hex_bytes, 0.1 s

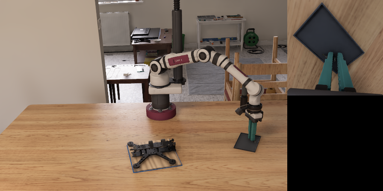R 466 812 1369, 0 100 0, -25 0 97, 10. Camera 830, -2 38 92, 100 6 0

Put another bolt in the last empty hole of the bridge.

800800800800800800DE9
